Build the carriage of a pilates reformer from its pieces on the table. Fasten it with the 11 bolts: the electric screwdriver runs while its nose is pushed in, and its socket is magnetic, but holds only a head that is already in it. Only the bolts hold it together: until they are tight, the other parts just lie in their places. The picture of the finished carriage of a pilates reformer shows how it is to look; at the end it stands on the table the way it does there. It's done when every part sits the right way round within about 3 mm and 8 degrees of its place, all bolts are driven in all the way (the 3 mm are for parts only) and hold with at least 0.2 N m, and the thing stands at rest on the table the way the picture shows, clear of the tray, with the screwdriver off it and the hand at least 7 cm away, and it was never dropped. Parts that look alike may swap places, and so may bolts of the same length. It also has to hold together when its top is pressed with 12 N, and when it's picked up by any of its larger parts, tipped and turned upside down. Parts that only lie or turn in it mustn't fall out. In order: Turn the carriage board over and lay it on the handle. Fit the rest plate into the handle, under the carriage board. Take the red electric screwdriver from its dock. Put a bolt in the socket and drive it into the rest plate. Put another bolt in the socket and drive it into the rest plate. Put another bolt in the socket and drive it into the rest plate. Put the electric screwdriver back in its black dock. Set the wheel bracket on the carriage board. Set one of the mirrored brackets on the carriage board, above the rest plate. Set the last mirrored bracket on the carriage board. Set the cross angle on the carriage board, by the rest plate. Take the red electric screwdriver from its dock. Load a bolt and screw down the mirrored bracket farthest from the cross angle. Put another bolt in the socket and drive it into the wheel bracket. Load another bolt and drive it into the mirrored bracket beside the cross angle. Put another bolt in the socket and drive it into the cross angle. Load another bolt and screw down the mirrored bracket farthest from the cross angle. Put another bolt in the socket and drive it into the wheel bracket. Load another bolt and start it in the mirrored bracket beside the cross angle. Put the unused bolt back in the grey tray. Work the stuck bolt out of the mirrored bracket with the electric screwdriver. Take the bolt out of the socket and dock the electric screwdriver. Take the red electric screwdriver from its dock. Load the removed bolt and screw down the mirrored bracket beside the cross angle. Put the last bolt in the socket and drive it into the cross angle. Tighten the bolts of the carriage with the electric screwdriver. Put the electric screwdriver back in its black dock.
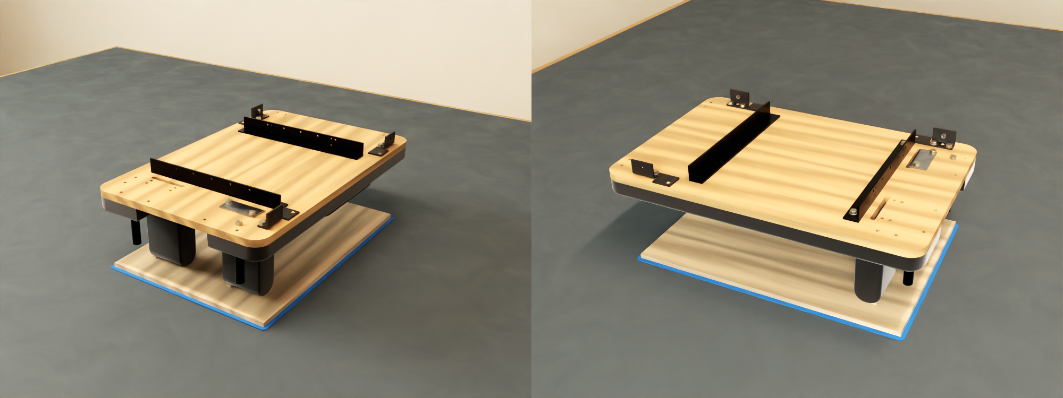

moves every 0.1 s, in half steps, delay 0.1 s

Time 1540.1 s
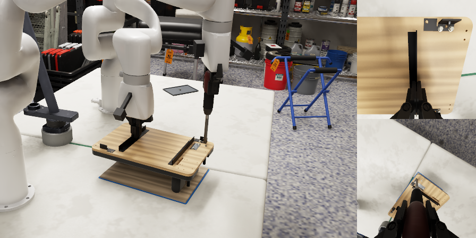C524 R525583493500600508522508403034e424517453 L473624501499600500408500538001e448515591

hold
hold
hold
hold
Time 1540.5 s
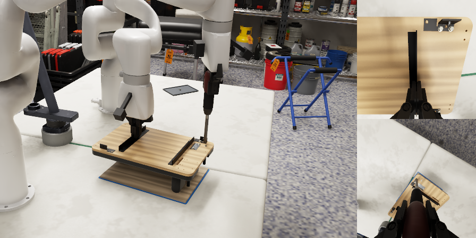C524 R525583493500600508522508403034e424517453 L473624501499600500408500538001e448515591

hold
hold
hold
hold
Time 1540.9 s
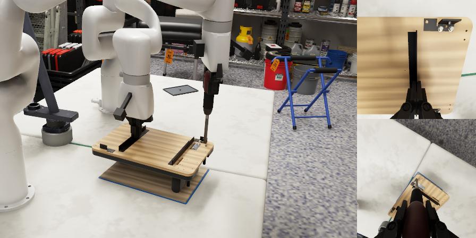C524 R525583493500600508522508403034e424517453 L473624501499600500408500538001e448515591

hold
hold
hold
hold
